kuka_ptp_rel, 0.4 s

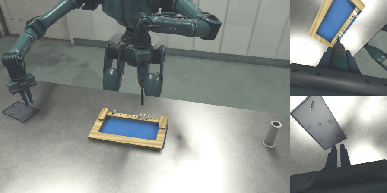R joints 50 43 -48 70 -115 87 141, 543 -339 71, 4 10 -99, -82 57 3, 10. L joints 82 37 -72 94 85 -104 -11, 488 175 259, -1 0 -100, -91 -40 0, 35. Torso joints 409. Base. Camera 1361 393 832, -77 -18 -61, -23 97 0

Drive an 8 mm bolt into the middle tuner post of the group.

R: PTP_REL {A1 2.20, A2 -1.08, A3 0.61, A4 -9.74, A5 -4.35, A6 0.75, A7 16.67}
R: GRIP(9.9)
L: GRIP(0.7)
